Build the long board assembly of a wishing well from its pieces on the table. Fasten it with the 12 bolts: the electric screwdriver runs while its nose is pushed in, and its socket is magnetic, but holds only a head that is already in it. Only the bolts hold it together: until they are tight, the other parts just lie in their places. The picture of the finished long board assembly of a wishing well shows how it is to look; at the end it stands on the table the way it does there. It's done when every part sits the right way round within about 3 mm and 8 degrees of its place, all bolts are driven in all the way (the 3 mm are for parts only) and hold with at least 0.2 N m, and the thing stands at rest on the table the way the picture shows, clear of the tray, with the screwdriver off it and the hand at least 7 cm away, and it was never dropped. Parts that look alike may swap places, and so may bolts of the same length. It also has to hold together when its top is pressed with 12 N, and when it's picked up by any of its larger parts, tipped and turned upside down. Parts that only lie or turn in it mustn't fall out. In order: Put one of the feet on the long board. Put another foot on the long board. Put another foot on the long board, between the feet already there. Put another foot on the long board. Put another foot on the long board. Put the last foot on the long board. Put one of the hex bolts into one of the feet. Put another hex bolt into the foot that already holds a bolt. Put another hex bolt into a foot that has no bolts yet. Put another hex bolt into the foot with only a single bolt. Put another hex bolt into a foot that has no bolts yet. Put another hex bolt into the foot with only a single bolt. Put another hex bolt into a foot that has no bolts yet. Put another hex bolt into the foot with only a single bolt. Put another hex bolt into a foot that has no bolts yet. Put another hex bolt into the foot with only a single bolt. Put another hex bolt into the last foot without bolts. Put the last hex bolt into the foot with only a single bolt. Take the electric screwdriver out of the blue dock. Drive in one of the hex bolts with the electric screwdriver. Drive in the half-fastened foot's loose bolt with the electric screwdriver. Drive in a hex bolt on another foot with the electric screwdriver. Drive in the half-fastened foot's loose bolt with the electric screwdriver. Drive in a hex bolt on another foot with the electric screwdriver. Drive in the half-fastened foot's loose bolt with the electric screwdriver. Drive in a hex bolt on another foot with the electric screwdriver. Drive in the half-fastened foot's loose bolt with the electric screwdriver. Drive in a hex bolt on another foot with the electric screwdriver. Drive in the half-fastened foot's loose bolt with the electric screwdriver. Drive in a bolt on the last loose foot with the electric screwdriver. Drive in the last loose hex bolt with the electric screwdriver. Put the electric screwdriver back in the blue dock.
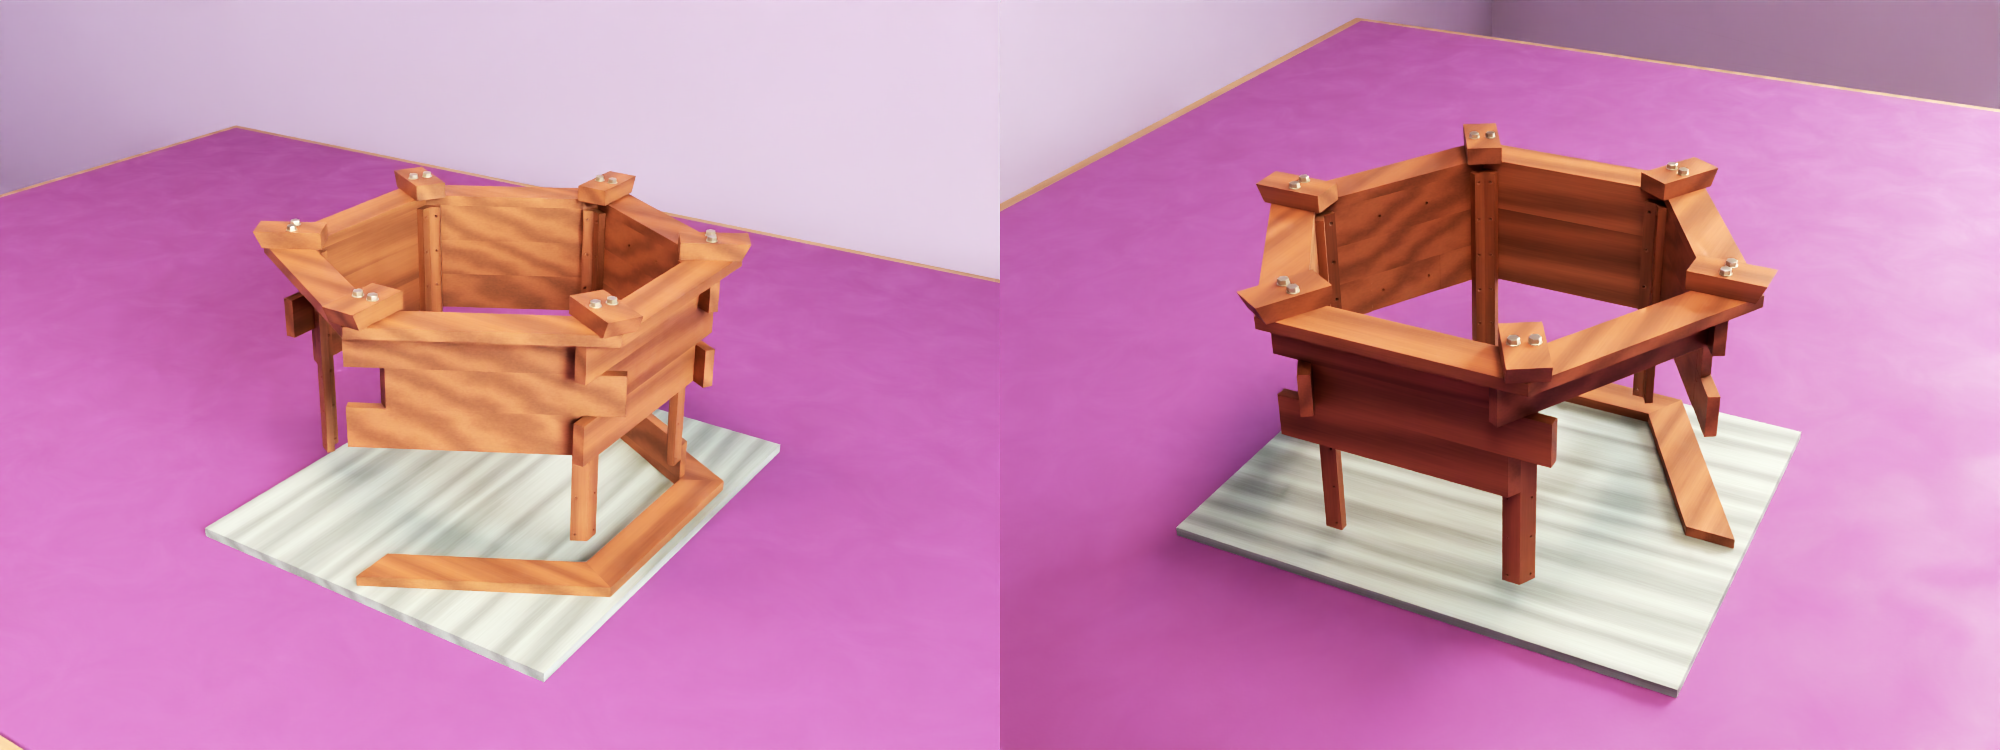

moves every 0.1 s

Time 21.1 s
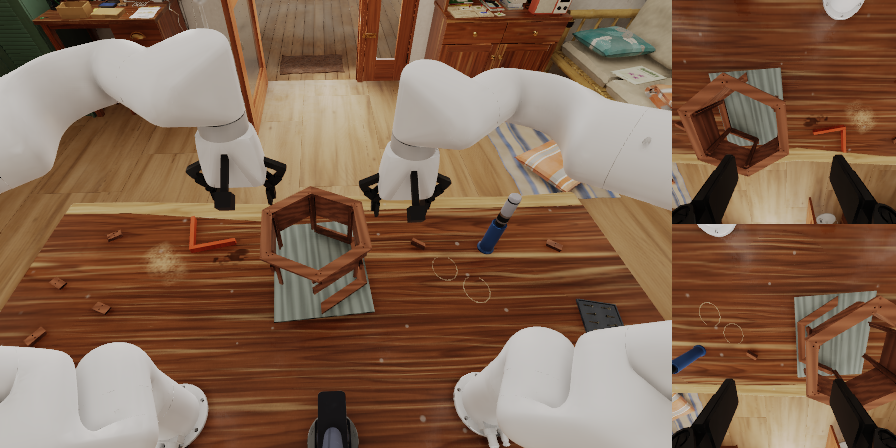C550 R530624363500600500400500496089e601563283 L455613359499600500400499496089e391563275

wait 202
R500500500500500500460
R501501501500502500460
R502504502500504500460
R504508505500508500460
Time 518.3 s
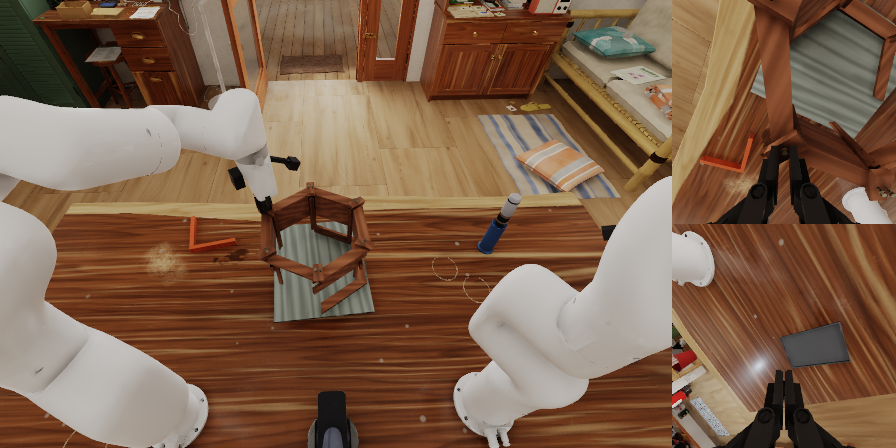C550 R655653338484592465553538576001e587560296 L452650390500600499554499416011e418560293

R469470511486515497500
R468473511486515497500
R465475514486515497500
R465478513486515498500 L500498500
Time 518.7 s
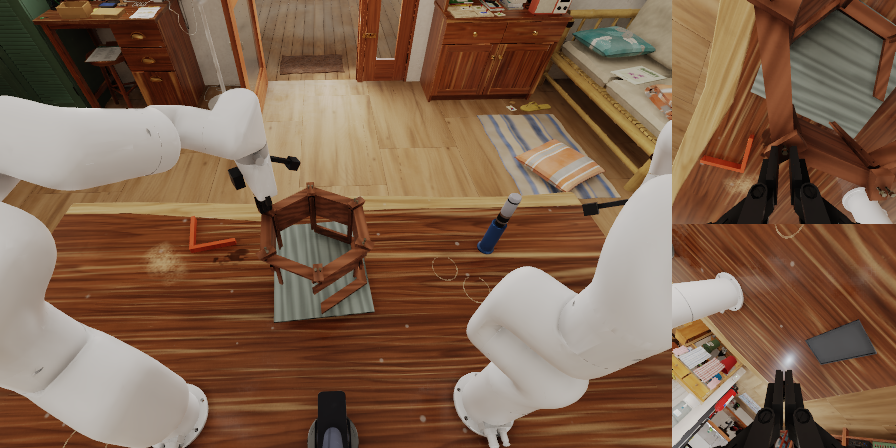C550 R642641342480585452569547555001e586560298 L452650390500600499554499416011e418560293

R464481513486515498500 L500495500
R463484513486515498500 L502488499
R461487513486515498500 L506477496
R459487513486515497500 L515469492
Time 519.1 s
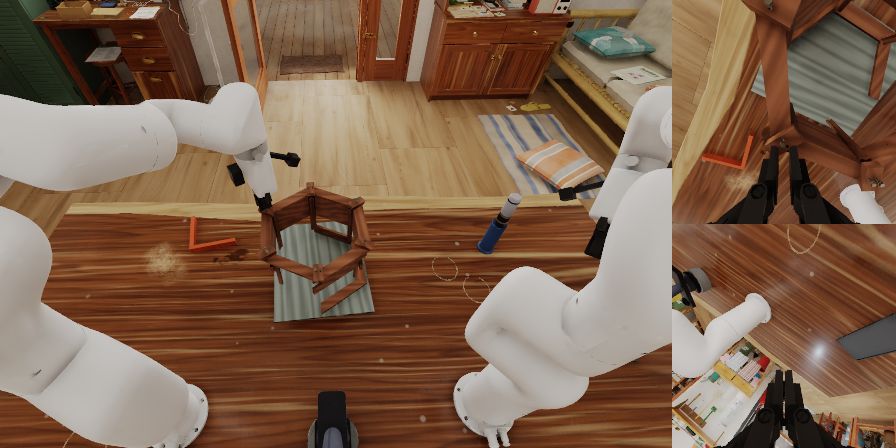C550 R627634347472576442580552529001e587560301 L453645389500600500554499416011e417560291

R460488512486515497500 L526468486
R461489513486515497500 L536473479
R460491513486515498500 L542474476
R460492513486515498500 L544478474
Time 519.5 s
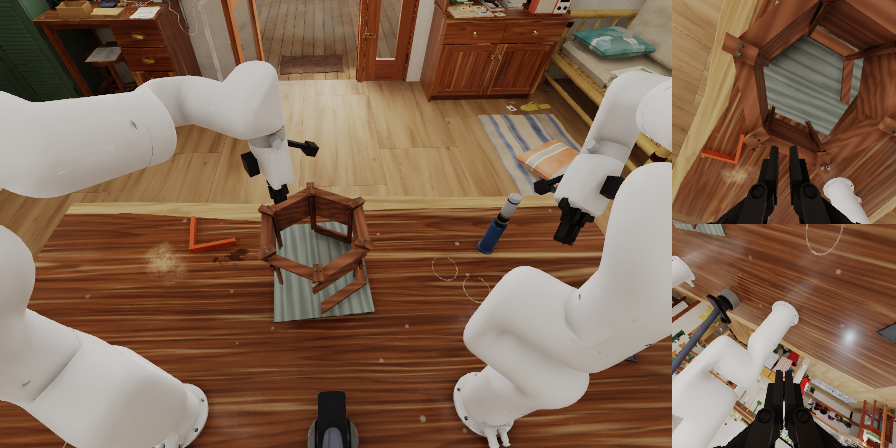C550 R611630352464566434587550502001e589561306 L466633382501600500554500416011e417559288

R461494512487516497500 L544482474
R459496512487516497500 L546483474
R459498512487515497500 L546487475
R457499512486516498500 L547489476
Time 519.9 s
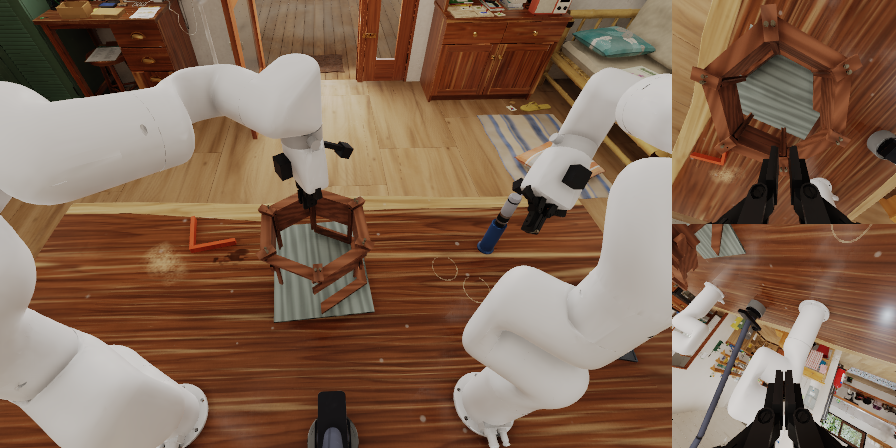C550 R595628357453556432587543475001e590562309 L484626372500600500554500416011e419559287

R456501511486516497500 L548491476
R457503510487516497500 L548492477
R457505510487516497500 L549493477
R458507509487516497500 L549494478
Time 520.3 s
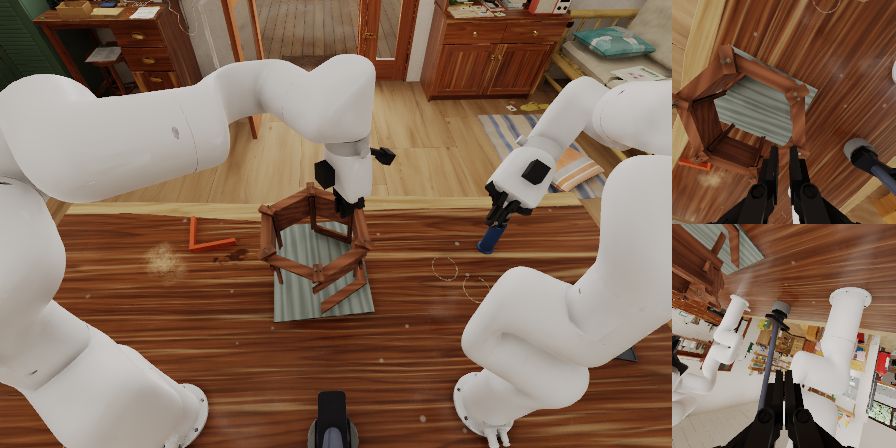C550 R577629361441546433581531450001e589563311 L504622362500600500554500416011e424560292

R459509509487516497500 L549498479
R459511508487516497500 L550502481
R461514506487516497500 L551506485e531512516
R462518503487516497500 L546511492
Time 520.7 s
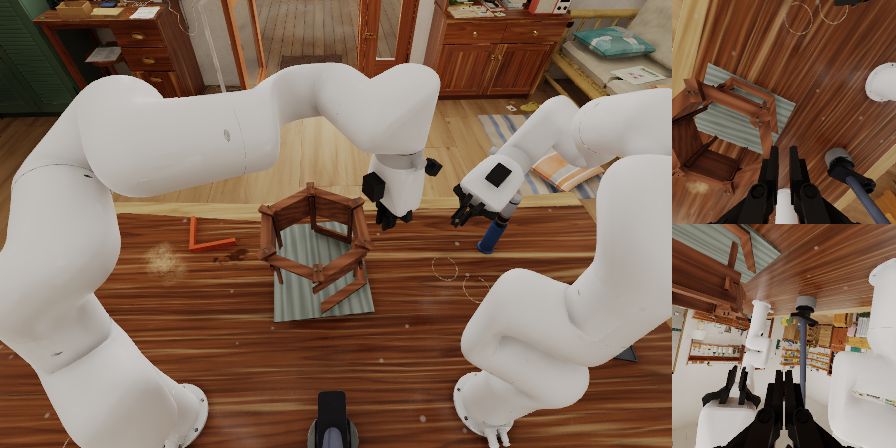C550 R561633364430537439569516429001e588563312 L525622355500600499554499416011e435564299

R464522499487516496500 L536515498
R467522496489514497500 L523516504
R474517492493510498500 L512511506
R481510492497506499500 L506506503
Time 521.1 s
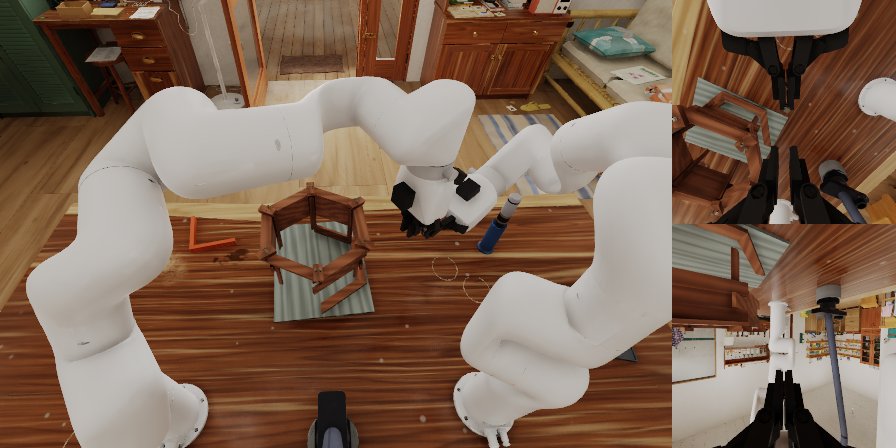C550 R548641362421530447556500417001e585562310 L536628355500600499554499416011e443568304

R488504493 L503502501
R492501495
hold
hold
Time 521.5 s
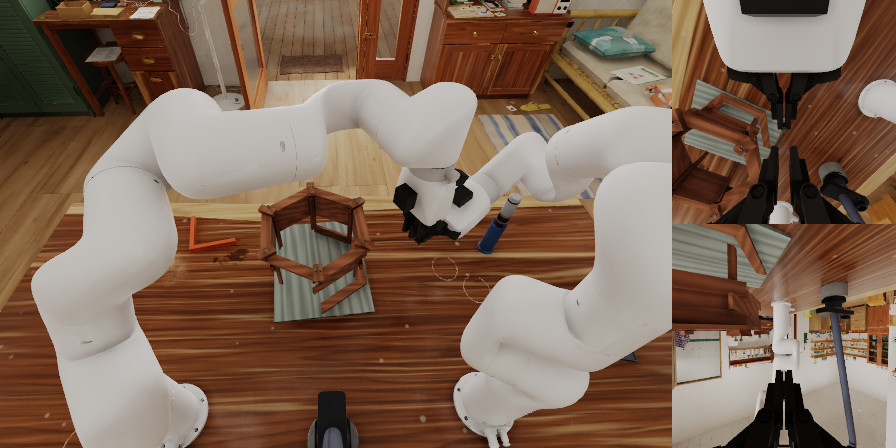C550 R544642360420531449554500416001e584561307 L537629355500600499554499416011e444569304

hold
hold
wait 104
L500501500
L501502501
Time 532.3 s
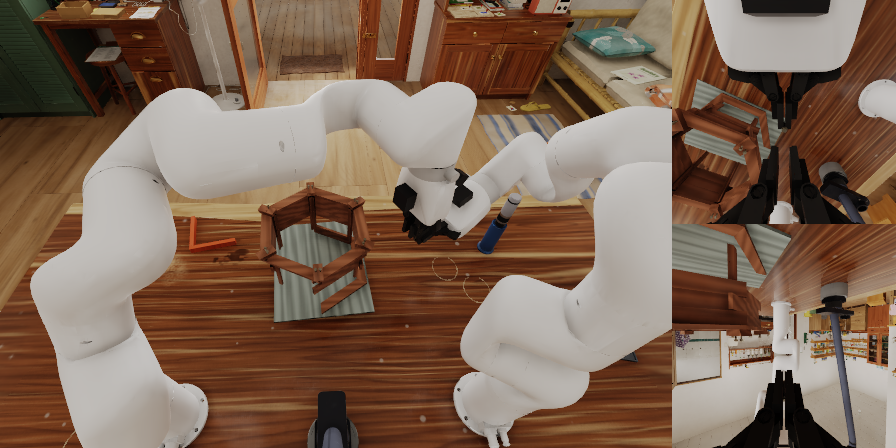C550 R544642360420531449554500416001e584561307 L536629355500600500554499416011e443569304

L503505502
L505510503
L505513503
L503512502
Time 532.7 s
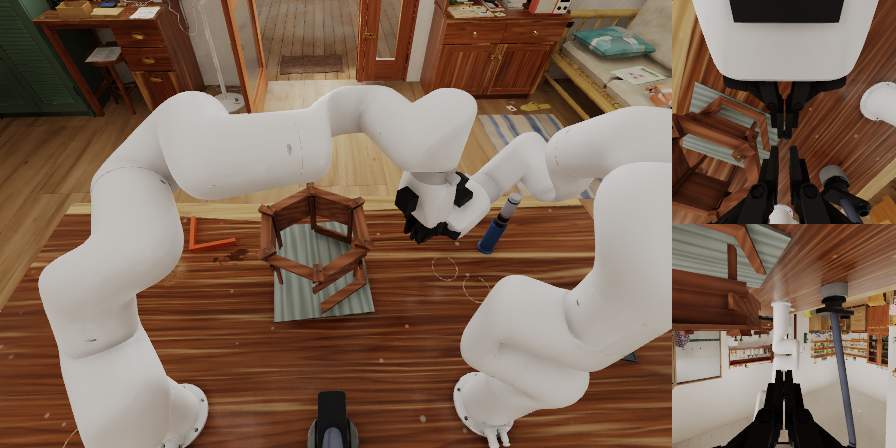C550 R544642360420531449554500416001e584561307 L538632356500600499554499416011e445570305

L501509501
L501505500
L500503499
hold
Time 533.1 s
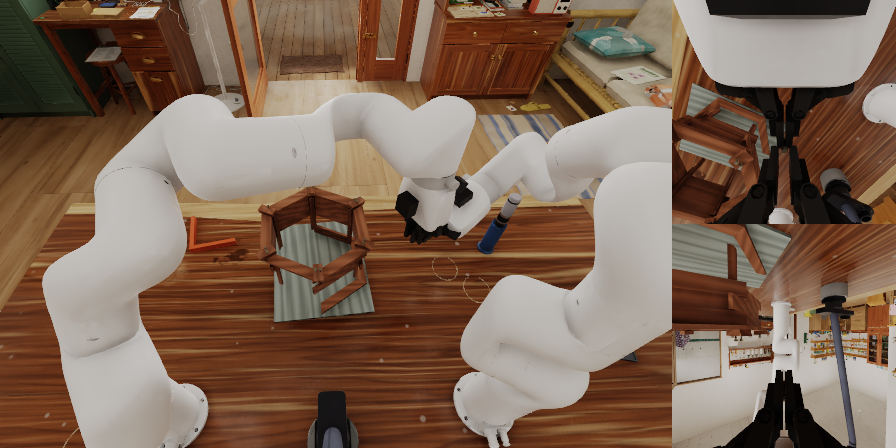C550 R544642360420531449554500416001e584561307 L538635357500600499554499416011e445570305

hold
hold
L500500500500500500489
hold
hold
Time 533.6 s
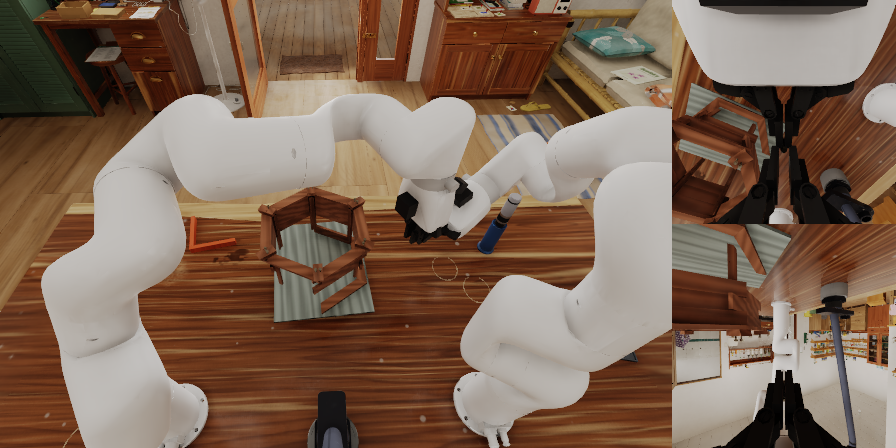C550 R544642360420531449554500416001e584561307 L538635356500600499554499416007e445570305

hold
hold
hold
hold
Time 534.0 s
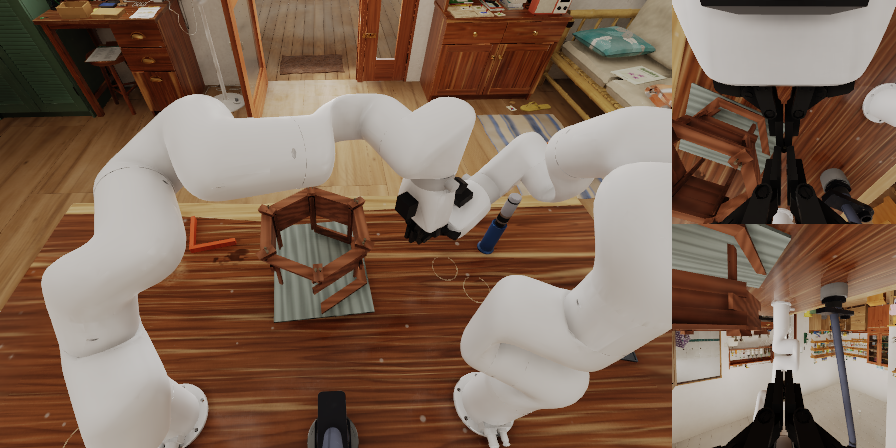C550 R544642360420531449554500416001e584561307 L538635356500600499554499416005e445570305

hold
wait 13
R500500500500500500514
R500500500500500500503
hold
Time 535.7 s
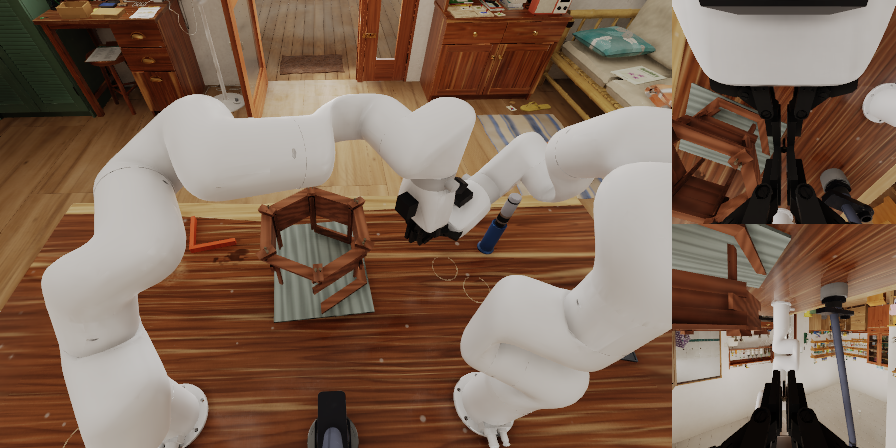C550 R544642360420531449554500416012e584561307 L538635356500600499554499416005e445570305

R503499502 L497498498
R508498505 L491495496
R516497510500501498500 L478490495500499500500
R522494513501501496500 L465488496500497500500
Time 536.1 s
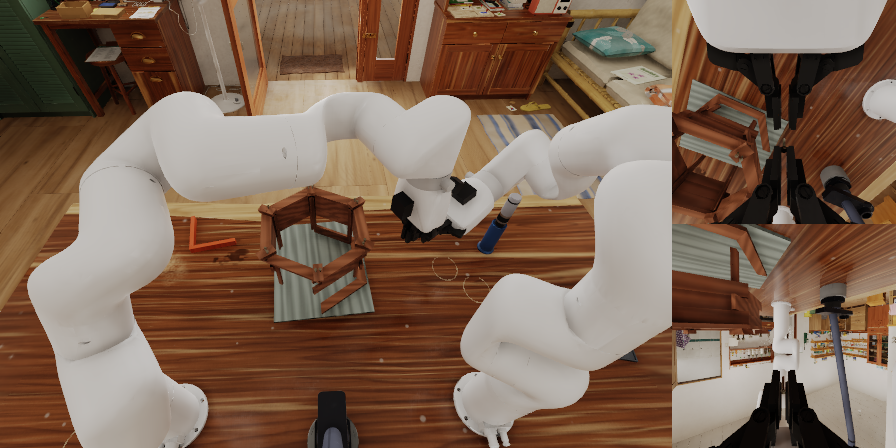C550 R547641362420531449554499416008e585562309 L534633355500600499554500416005e442568303

R530484518504503491500 L453488502500496500500
R535476520506505487500 L448491509499495500500
R540474523507506484500 L445495516499495501500
R541480522506506484540 L445495520499495500500
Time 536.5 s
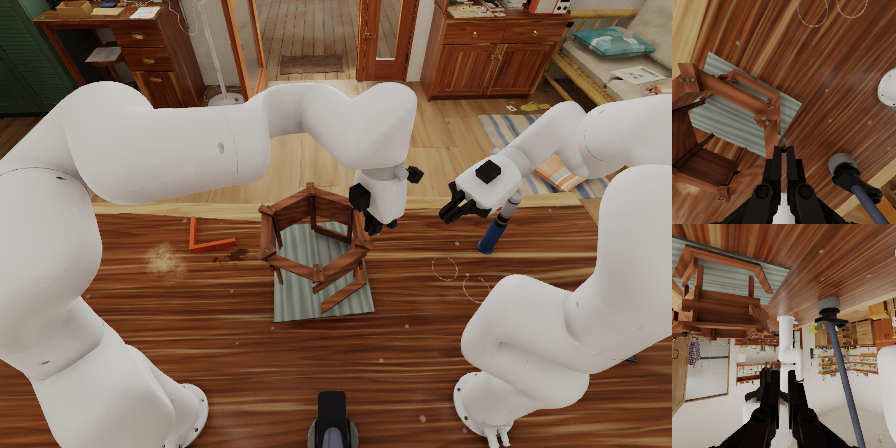C550 R561633370424548457548497412008e584561305 L514629358500600500559499420005e428561294

R544485523506506484540 L447496521500496500500
R546489523507506483540 L446498523500495500500
R547495523507506483535 L449500522500495501500
R548498523507506483500 L448502522500495501500
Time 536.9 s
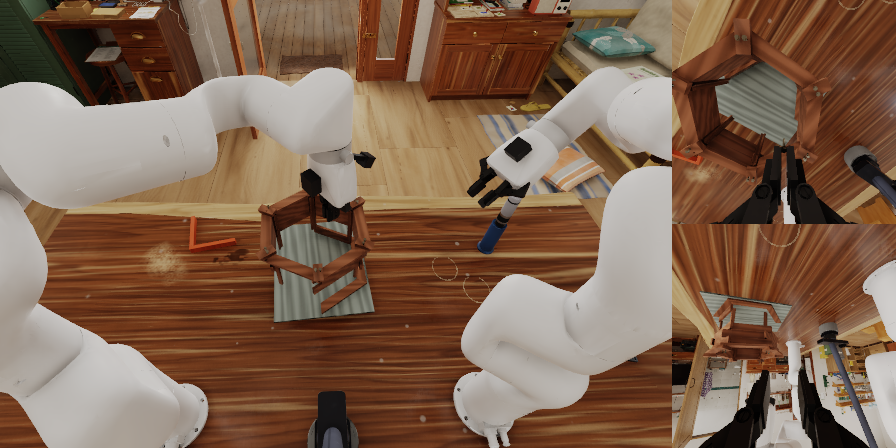C550 R580628380434568469539496408033e585561304 L492628367501600500565499424005e420559288

R548503522506506484500 L451503521500496500500
R549505523507507484500 L448505523500495500500
R549510522507507483500 L448507525500495500500
R548514521507506483500 L450512526500495501500
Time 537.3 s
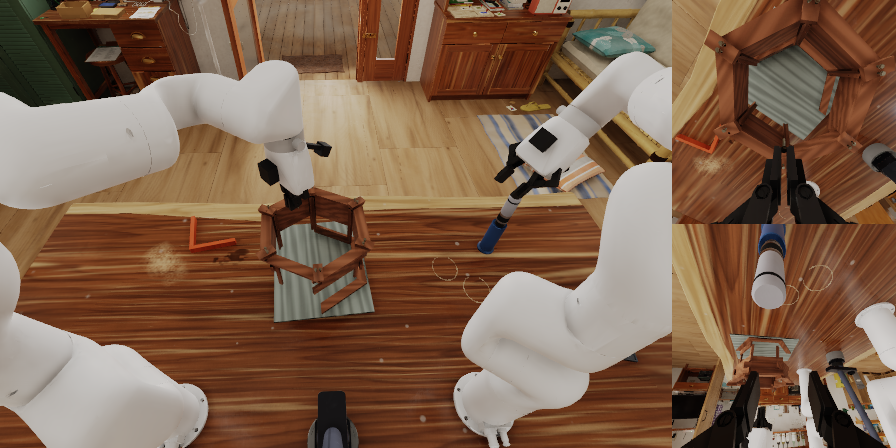C550 R600630389449584481529497404050e587561306 L471630376501600499570499428005e416559285

R542516518506505485500 L452515527500496501500
R535517516505505487500 L455520525500496500500
R524513511504503490500 L467527519500496500500
R513510507503502493500 L480530513500497500500
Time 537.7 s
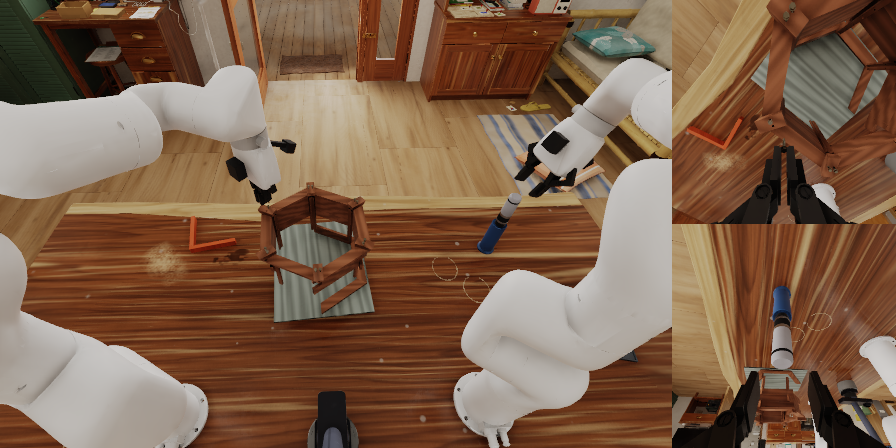C550 R615636395464593490523499403050e589562307 L453638386501600499574499433005e415559288

R505505503 L491524505
L496510502501499500500
L501503500
hold
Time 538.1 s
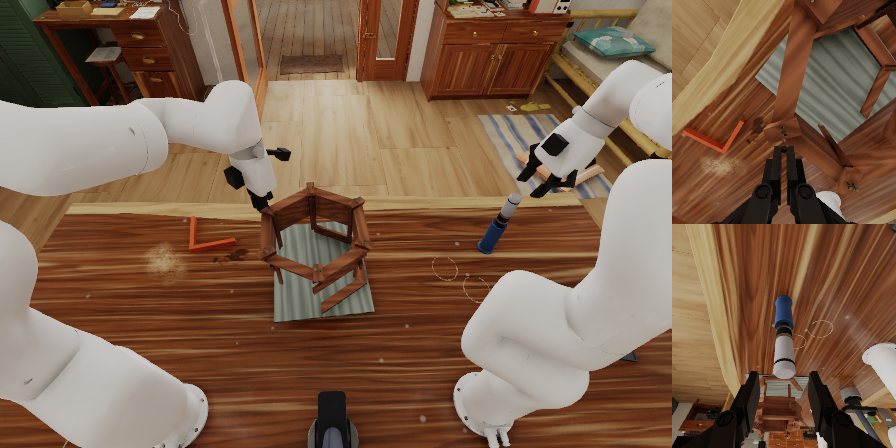C550 R616637396466594492522499402050e588562307 L451645387500600499575499434005e416559289

hold
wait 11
L500501500
L500502500
L500503500
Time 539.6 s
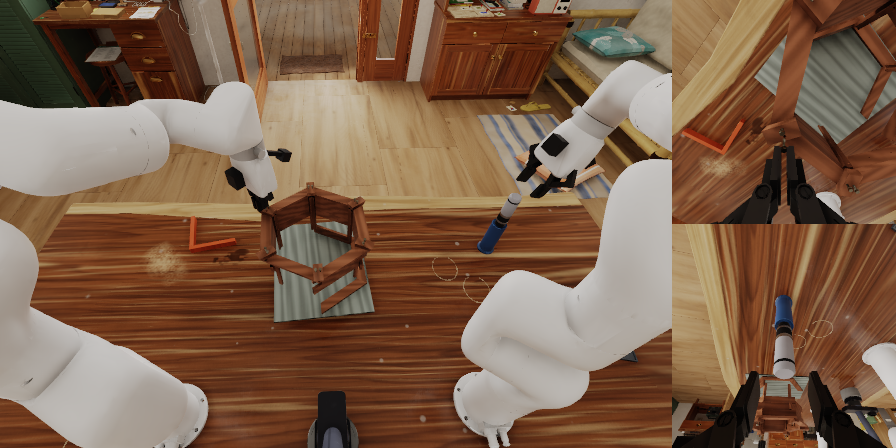C550 R616637396466594492522500402050e588562307 L451645387500600499575499434005e416559289

L500503499
L500503499
hold
L500502500
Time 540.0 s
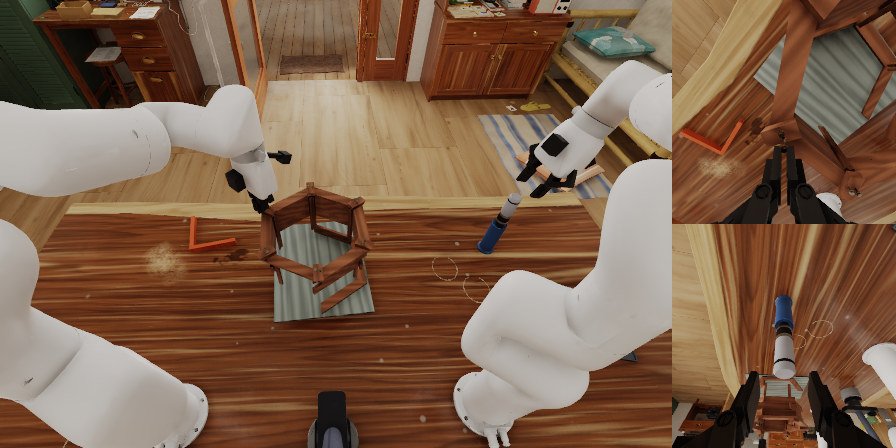C550 R616637396466594492522500402050e588562307 L451646387500600499575499434005e416559290

L500503500
hold
hold
hold
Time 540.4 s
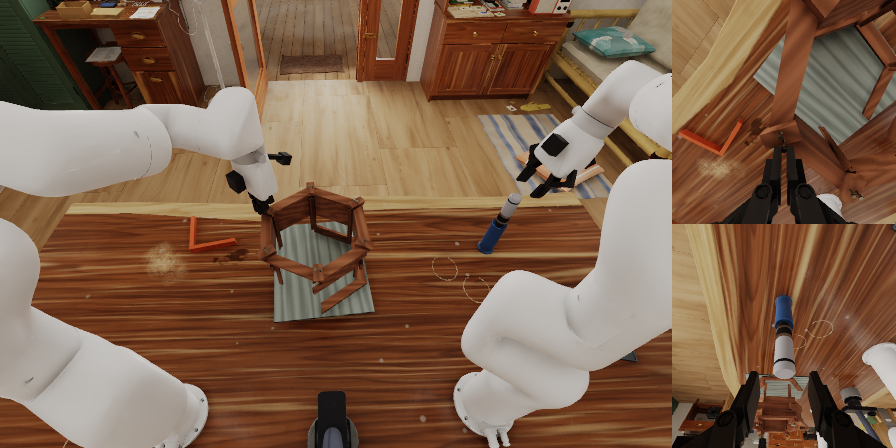C550 R616637396466594492522500402050e588562307 L451647387500600499575499434005e416559290

hold
hold
L501500500
hold
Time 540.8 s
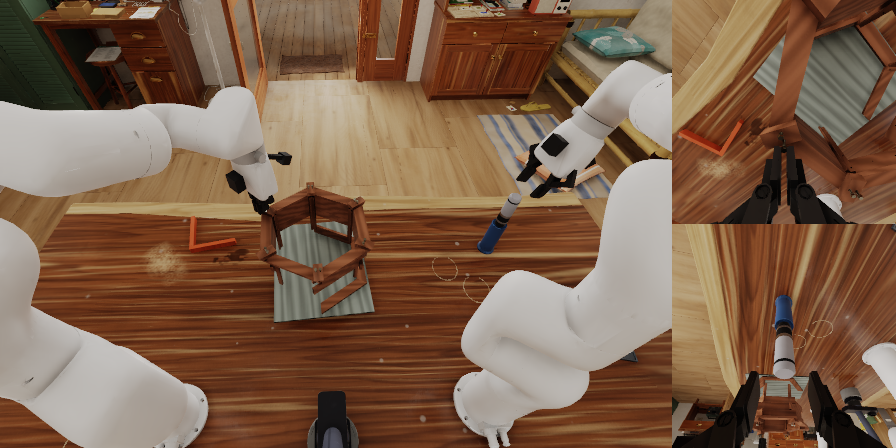C550 R616637396466594492522500402050e588562307 L451647387500600499575499434005e416559290

hold
hold
hold
hold
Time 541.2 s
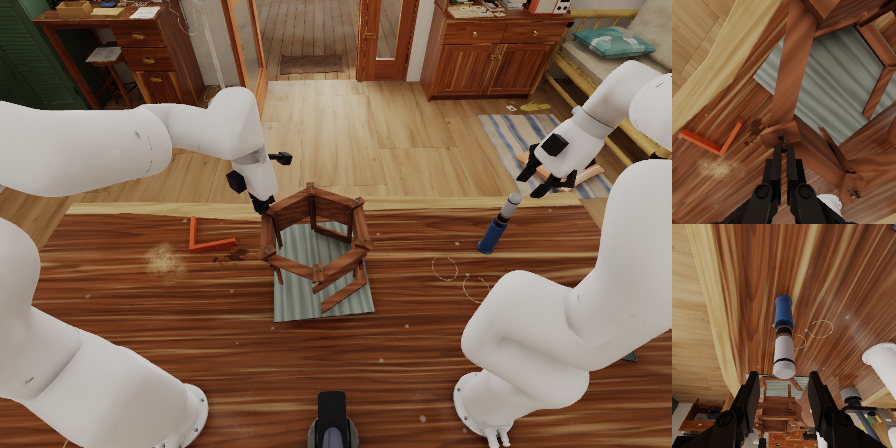C550 R616637396466594492522500402050e588562307 L451647387500600499575499434005e416559290

hold
hold
L499501500
L499503500
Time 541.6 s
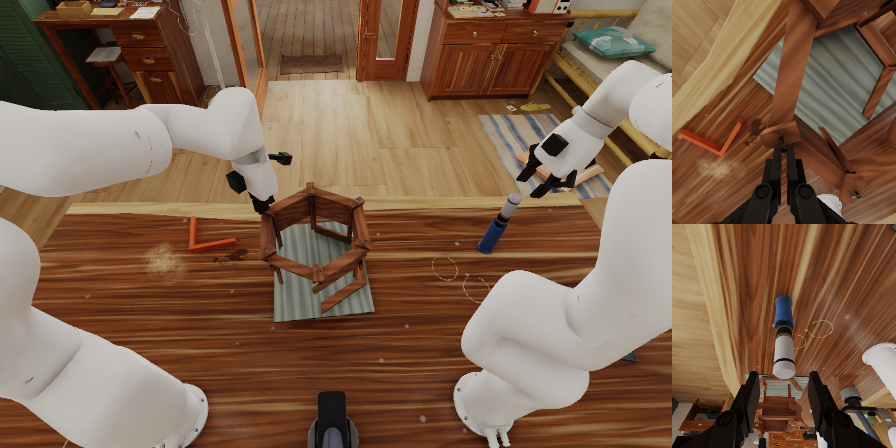C550 R616637396466594492522500402050e588562307 L451647387500600499575499434005e416559290

L499505500
L500505500
L500503499
L500502499
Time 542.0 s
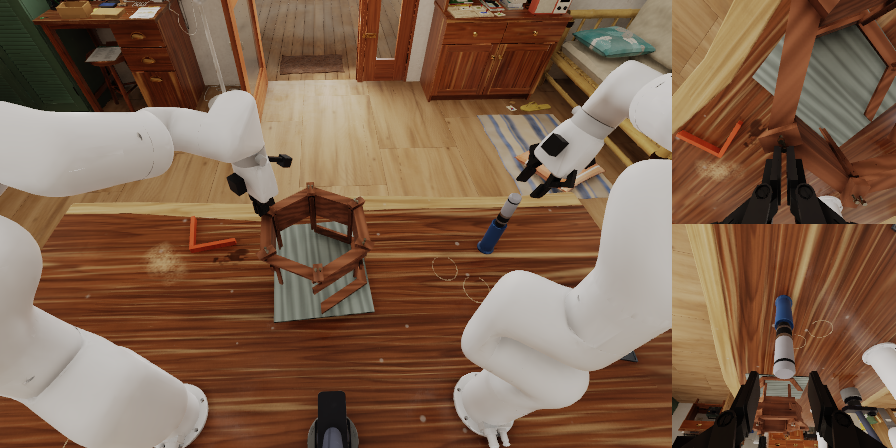C550 R616637396466594492522500402050e588562307 L451649387500600499575499434005e416559290

hold
L500501500500500500514
L500501500500500500505
hold
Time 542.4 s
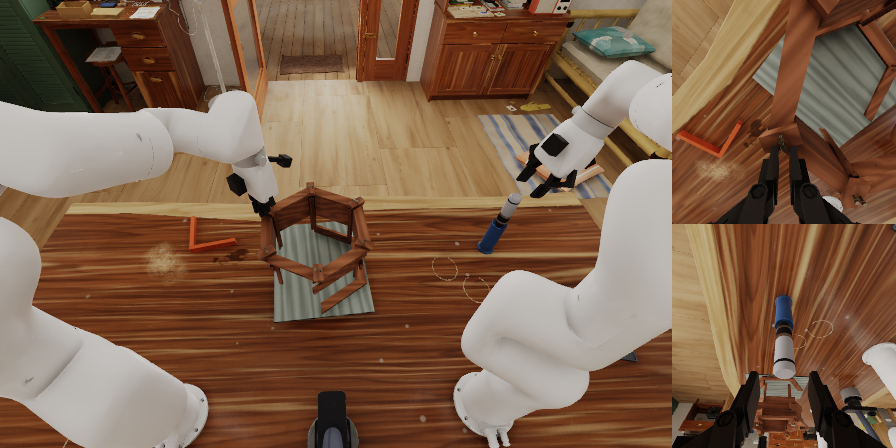C550 R616637396466594492522500402050e588562307 L451649387500600499575499434011e416559290

L500501500
hold
hold
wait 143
R500502500
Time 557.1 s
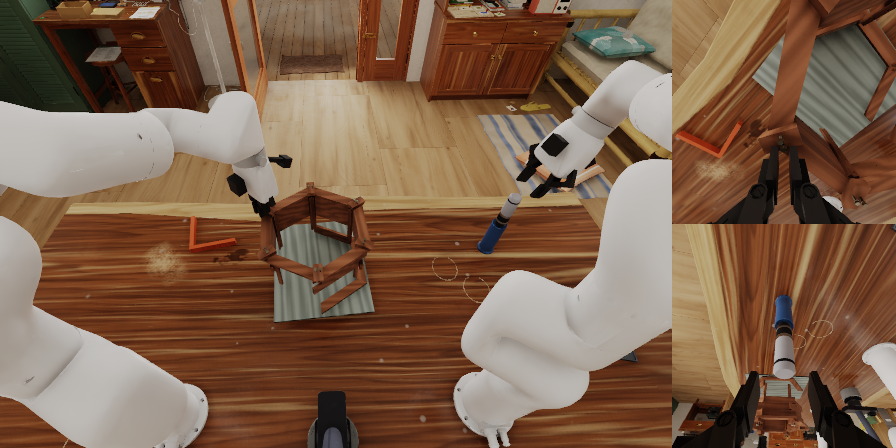C550 R616637396466594492522500402050e588562307 L451649387500600499575499434011e416559290

R499506500
R496512499 L500498500
R493519497 L500494500
R492524497 L500489500499498500500
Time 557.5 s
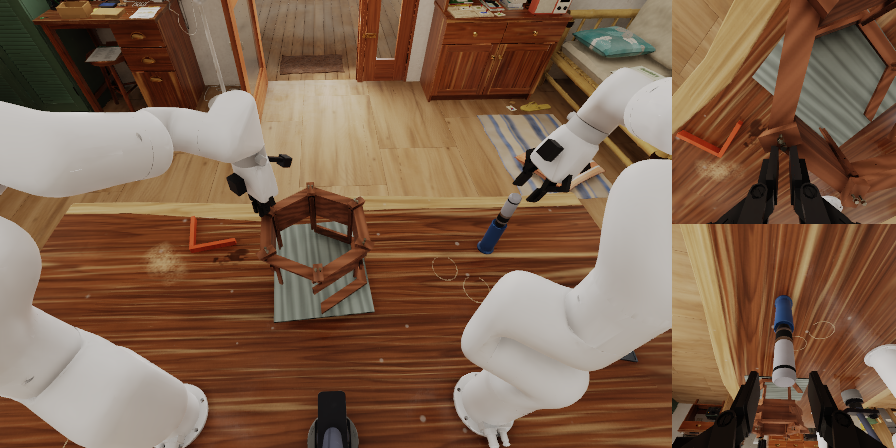C550 R614641395466594492522499402050e588562307 L451648387500600499575499434011e416559290

R492526497 L501487500495494500500
R492526498 L502489502491490501500
R491524498 L504492503488487501500
R493518499 L505495505487485501500
